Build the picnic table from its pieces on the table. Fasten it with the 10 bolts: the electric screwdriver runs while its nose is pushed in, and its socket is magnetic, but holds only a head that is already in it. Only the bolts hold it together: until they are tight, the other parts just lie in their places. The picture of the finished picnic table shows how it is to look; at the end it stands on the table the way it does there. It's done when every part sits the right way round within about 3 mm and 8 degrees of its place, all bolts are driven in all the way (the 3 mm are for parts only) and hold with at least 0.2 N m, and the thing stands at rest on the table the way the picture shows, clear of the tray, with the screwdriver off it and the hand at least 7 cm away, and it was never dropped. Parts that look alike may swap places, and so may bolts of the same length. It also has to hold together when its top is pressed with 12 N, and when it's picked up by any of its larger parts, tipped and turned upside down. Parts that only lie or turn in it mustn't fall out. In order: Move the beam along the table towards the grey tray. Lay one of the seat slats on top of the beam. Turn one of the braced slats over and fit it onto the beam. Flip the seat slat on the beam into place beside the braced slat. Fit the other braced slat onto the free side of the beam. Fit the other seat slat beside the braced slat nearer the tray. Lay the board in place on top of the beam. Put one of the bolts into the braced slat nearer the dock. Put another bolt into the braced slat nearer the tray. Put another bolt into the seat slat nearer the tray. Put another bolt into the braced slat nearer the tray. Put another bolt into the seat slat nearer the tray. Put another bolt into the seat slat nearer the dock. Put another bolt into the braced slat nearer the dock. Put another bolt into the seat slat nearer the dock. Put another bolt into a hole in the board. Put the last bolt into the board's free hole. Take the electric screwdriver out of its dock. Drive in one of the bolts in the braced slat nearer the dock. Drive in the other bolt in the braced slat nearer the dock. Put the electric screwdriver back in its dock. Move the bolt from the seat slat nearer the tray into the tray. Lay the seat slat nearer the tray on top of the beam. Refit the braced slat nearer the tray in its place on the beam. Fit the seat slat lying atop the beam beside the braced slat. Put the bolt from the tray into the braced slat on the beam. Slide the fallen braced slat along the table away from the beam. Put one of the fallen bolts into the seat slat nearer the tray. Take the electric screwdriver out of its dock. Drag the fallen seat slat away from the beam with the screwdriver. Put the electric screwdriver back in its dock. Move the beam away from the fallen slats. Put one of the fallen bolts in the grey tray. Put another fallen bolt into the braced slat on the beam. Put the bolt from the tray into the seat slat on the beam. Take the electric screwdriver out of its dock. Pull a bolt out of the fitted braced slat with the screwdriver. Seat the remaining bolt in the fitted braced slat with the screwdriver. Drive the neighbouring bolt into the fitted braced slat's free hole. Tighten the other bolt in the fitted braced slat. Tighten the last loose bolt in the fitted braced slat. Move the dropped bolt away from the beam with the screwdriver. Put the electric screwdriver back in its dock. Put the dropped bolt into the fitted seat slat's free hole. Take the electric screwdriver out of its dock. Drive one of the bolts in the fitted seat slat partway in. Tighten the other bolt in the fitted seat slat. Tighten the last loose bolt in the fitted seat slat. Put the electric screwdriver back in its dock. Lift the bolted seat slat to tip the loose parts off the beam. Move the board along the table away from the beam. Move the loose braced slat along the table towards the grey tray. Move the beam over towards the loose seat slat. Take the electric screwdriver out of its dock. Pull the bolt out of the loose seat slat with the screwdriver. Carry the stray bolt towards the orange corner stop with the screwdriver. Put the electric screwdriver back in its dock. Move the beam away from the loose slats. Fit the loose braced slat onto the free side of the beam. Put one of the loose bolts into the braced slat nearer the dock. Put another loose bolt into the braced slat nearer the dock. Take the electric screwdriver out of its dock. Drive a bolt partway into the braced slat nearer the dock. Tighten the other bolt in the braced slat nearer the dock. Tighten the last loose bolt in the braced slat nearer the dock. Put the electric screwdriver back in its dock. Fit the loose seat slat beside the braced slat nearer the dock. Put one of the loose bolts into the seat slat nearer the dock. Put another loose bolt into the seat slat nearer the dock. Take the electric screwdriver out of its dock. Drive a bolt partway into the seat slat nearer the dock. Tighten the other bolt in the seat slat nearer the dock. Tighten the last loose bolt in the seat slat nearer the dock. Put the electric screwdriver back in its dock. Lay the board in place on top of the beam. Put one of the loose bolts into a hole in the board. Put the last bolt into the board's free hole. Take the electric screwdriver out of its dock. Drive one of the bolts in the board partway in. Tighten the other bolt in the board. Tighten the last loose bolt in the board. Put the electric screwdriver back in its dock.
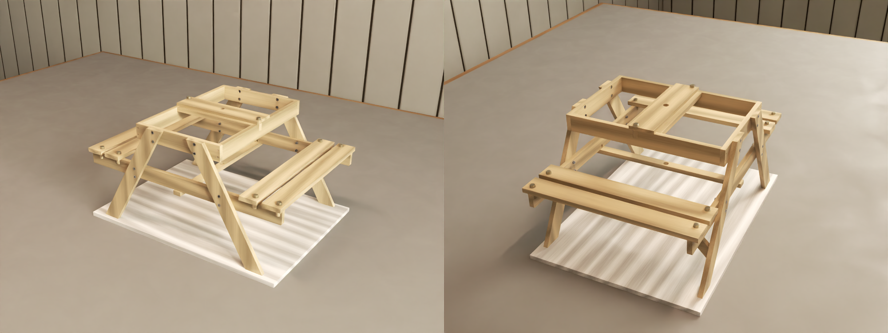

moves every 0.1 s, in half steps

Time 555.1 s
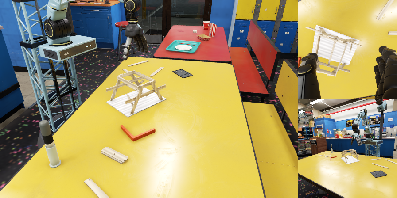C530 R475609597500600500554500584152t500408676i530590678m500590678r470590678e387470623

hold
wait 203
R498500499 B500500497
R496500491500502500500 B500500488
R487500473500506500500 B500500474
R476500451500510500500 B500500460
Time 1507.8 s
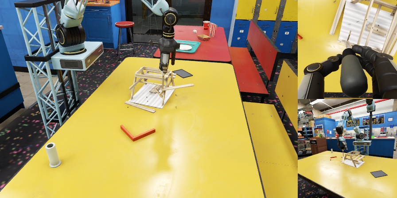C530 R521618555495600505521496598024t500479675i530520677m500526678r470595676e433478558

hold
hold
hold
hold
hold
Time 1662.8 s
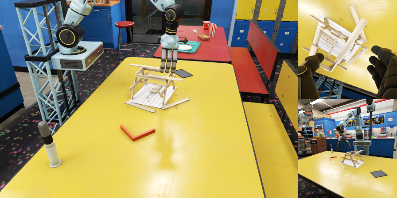C530 R522614564488599511507512401122t500425676i530571678m500570678r470570678e448477598

R506454485535446498500t500507500i500489500m500489500r500488500
R505458487537448495500t500508500i500489500m500489500r500489500
R503462486538450489500t500508500i500489500m500489500r500488500
R501468485540450485500t500509500i500488500m500489500r500489500
R500474487540452481500t500510500i500488500m500489500r500488500
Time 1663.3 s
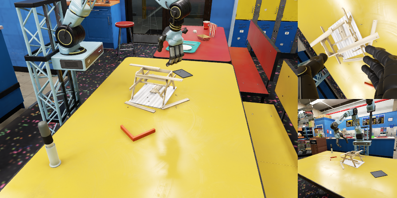C530 R523601561482591537559540430093t500435677i530552678m500552678r470551678e448479583

R501482485540456476500t500510499i500488500m500488500r500488500
R500488487540458472500t500511499i500489500m500488500r500488500
R500496487539460469500t500510500i500489500m500488500r500488500
R500504487539464464500t500510500i500488500m500488500r500488500
R500508487538466459500t500511500i500488500m500488500r500488500
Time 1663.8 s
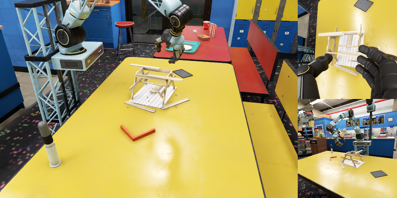C530 R523598558486578561590536474062t500449676i530535678m500534678r470534678e448484567

R499514486537468456500t500512500i500488500m500488500r500489500
R499520488536472454500t500512500i500494500m500494500r500495500
R499528488534476450500t500512500i500495500m500495500r500496500
R498532487531478446500t500512500
R499536488527480444500t500512500
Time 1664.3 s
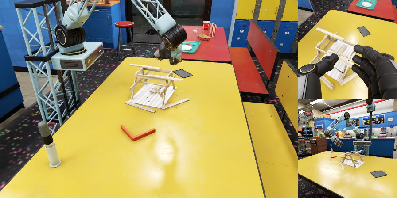C530 R523603555498559581600494506034t500466676i530524678m500523679r470524678e447492548

R501540489526484443500t500503499i500497499m500498499r500497499e496542432
R500544491524488443500t500510497i500494498m500494498r500494498
R500548491520490441500t500516494i500490497m500491497r500490497
R498550490518494437500t500514495i500492498r500492498
R496552491516496436500t500508497i500496499m500496499r500496499
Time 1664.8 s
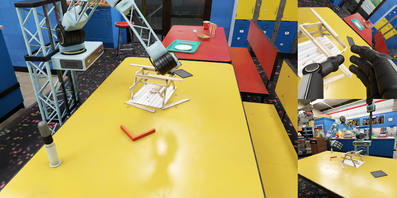C530 R524615552515537592580441511009t500482672i530515676m500515676r470515676e444506529

R496554491513500437500t500493504i500508502m500507502r500508502
R498558490512502436500
R500558491510504435500e476582426
R502558492507508436500r500503501
R502552496504510441500
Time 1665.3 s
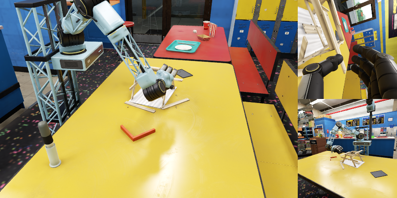C530 R524630550531513594531405502022t500476676i530522678m500522678r470522678e438527508

R503544504503510447500
R505534512503506461500
R507524517502504476500
R506512514499504488500
R503502511
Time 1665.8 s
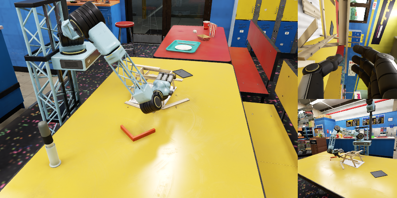C530 R526637553538499592500400499023t500476676i530522678m500522678r470523678e434542499

R501500507500500500500
hold
hold
hold
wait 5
R503500506
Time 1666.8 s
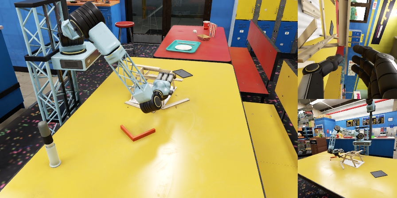C530 R526637554538499592500400499023t500476676i530522678m500522678r470523678e435542499

R506502514
R509502525499500502500e513494509
R511502531
R510500528
R507500517
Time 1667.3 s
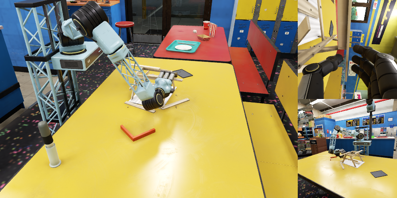C530 R529638560538500592500400500023t500476676i530522678m500522678r470523678e437542500

R502500508
hold
hold
R500498500t500502500i500498500m500498500r500497500
Rt500505500i500496500m500496500r500495500
Ri500496500m500496500r500495500
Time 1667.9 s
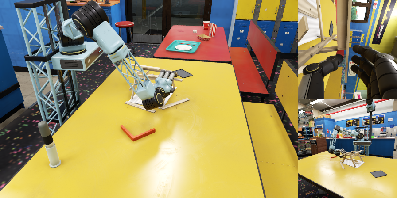C530 R529638561538500592500400500020t500477676i530521678m500520678r470521678e438542501

Rt500505500i500496500m500496500r500495500
Rt500505500i500496500m500496500r500495500
R500500500t500504500i500496500m500496500r500495500
Rt500504500i500496500m500495500r500495500
Rt500504500i500496500m500495500r500495500
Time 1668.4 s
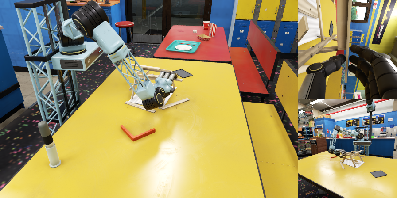C530 R529638561538500592500400500007t500484676i530515678m500514678r470513678e438542501

Rt500504500i500496500m500495500r500495500
Rt500499500i500495500m500495500r500494500
Rt500499500i500495500m500501500r500499500
Rt500503499i500500499m500499500r500499499
Rt500507498i500500499m500499499r500499499
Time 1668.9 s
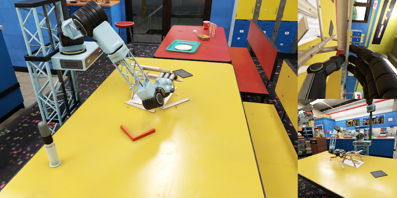C530 R529638561538500592500400500004t500484676i530511678m500511678r470510679e438542501

Ri500501499m500498499
Ri500499500
Rt500504498
hold
Ri500497499m500497499
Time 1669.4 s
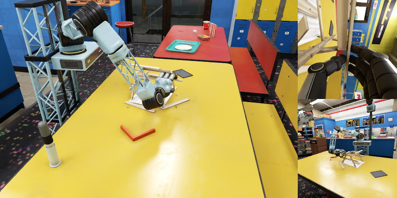C530 R529638561538500592500400500002t500486676i530513678m500511678r470510678e438542501

hold
Rt500504499i500498499
R500498500m500498499
R499494497
R496488491
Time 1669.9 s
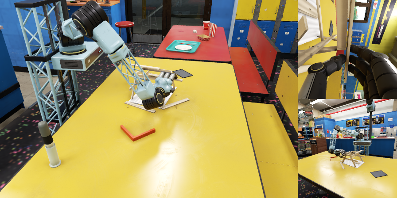C530 R529637561538500592500400500002t500486676i530512678m500511678r470510679e437541501

R489480478497500501500
R486472472492500502500
R485464478480500508500
R488460493471500512500
R493462512465500515500e488390557
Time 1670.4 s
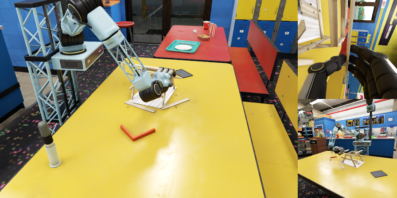C530 R525630556539514591505401513002t500486676i530512678m500511678r470510679e433526506

R498466524464500517500
R499468527462500516500r500497499
R500470530460498515500
R502472535459498517500
R503474536458500519500
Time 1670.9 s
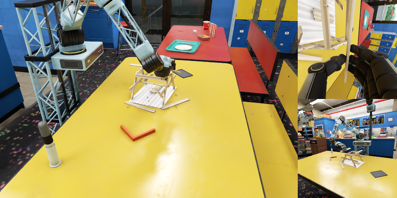C530 R525623563534550580519413546002t500486676i530512678m500511678r470510678e432498528

R504474539458500519500r500498499
R503478538459500517500
R502482535459500517500
R502482535458500519500
R503484540458498519500e500454602
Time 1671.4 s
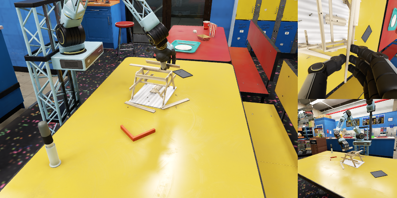C530 R525618572523580555532440574002t500486676i530512678m500511678r470510678e433479557

R502488542456498519500e498466588
R503490540456500519500e500474580
R504494543454500518500e510482575
R504500543453500520500e520490569
R505502541453500520500e529498565
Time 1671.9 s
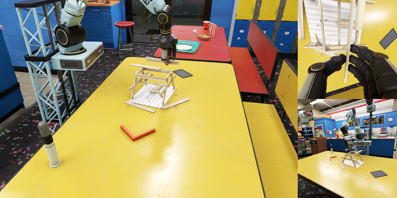C530 R526616583507598518538481590002t500486676i530513678m500511678r470510678e434472577

R503508540453500520500e540508560
R504514543453500520500e551518552
R505516546452500522500e564530546
R504520543453500520500e571538540
R504524539455500517500
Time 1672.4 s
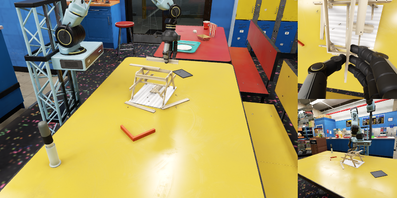C530 R527619593490597476538526589002t500486676i530513678m500511678r470510678e448478590

R503526536457500518500
R503528538458500519500
R503534540456500519500
R502540542450500521500e588586586
R501544544449500523500
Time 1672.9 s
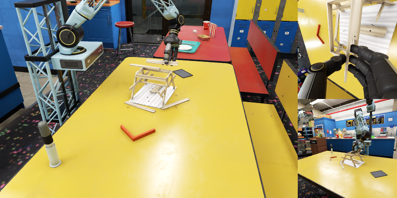C530 R527626602476577441530564571002t500486676i530513678m500511678r470510678e468493610

R501546541452500522500
R500546538456498519500
R498548538456498519500
R498548533457500518500e550616597
R499550531459500517500e535616609
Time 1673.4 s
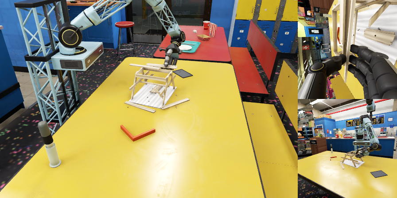C530 R528637612465542416517591539002t500486676i530513678m500511678r470510678e485521634

R500548530459500517500i500497499e520620615
R498546524462500516500e513618598
R497544514467498514500e508608574
R493536501476498510500e501580553
R490524490488500505500e498542533
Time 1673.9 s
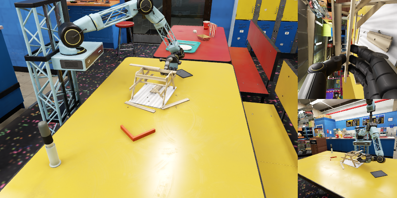C530 R527648617462510408504600509002t500486676i530512678m500511678r470510678e488549657

R490514485496500503500
R494508486
R498506492
hold
hold
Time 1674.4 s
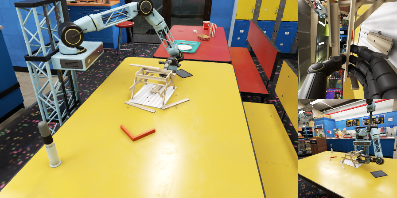C530 R526651615462508408503600507002t500486676i530512678m500511678r470510678e488551659

hold
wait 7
R500504496502500501500
R499508493503500504500
R500508491503500504500
R499508493
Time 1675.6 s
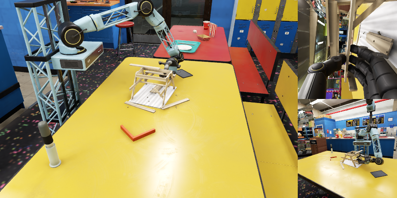C530 R526652613462508408501600509002t500486676i530512678m500511678r470510678e489552658

R500504496502500501500
hold
R500500500
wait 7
Rm500499500
R499500502
hold
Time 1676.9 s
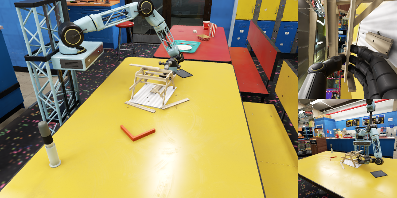C530 R526653613461509408501600509002t500486676i530512678m500512678r470510678e489552657

Rm500498499
hold
hold
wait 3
Rt500504498
hold
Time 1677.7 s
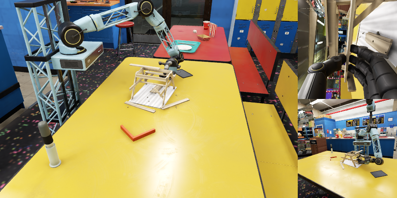C530 R526653613461509408501600509002t500486676i530512678m500511678r470510678e489552657

Rm500499500
Rt500501500i500499500r500499500
Rt500499500i500501500m500501500r500501500
hold
Rt500499500i500501500m500501500r500501500
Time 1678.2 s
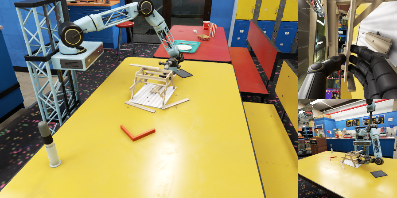C530 R526653613461509408501600509004t500485676i530514678m500512678r470511679e489552657

Rt500499500i500501500m500501500r500501500
Rt500497500i500503500m500503500r500503500
Rt500494500i500506500m500506500r500507500
Rm500506500r500508500
hold
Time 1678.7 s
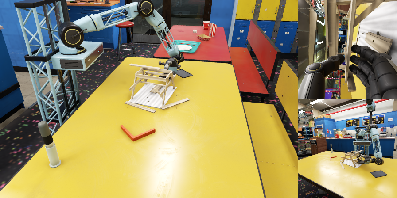C530 R526653613461509408501600509015t500480676i530519678m500518678r470518679e489552657

hold
hold
hold
R502500505
R504498514
R511498526
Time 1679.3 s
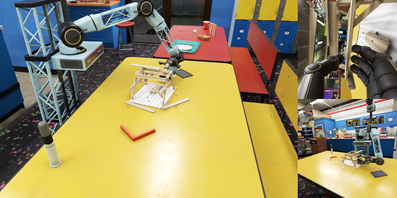C530 R526652615461509408501600509017t500479676i530520678m500519678r470520679e489552658

R517498536
R519486542
R517472541e485500528
R512454536e475488539
R511444531
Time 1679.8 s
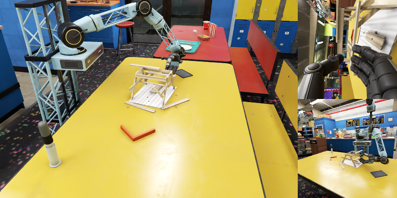C530 R531645626461509408501600509017t500479676i530520678m500519678r470520679e485553664

R509450521e480476525
R505464512e479488532
R502482510
hold
R501498498
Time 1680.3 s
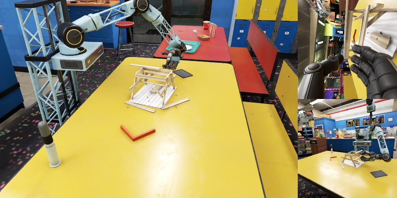C530 R532639629462509408501600510017t500479676i530520678m500519678r470520679e481549669

hold
hold
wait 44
Ri500499500r500499500
R498496499499500497500t500497500i500503500m500503500r500502500
R494490499497500489500
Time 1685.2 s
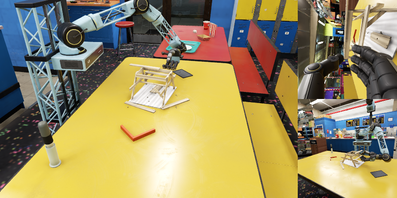C530 R532639629461509408501600509018t500478676i530520678m500519678r470520679e481549669

R487480500492502477500
R481470501488502464500
R475466500484502453500
R469464499482502445500
R468472501479504441500
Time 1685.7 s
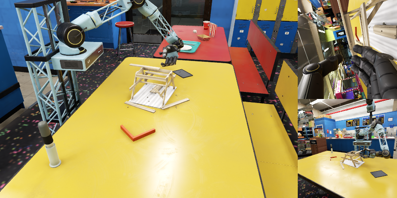C530 R527632629463511408532595498023t500476676i530523678m500522678r470522679e474540675

R469478504480504440500
R470482502480502440500
R468484501479502441500
R468490501479504441500
R468494501480504440500
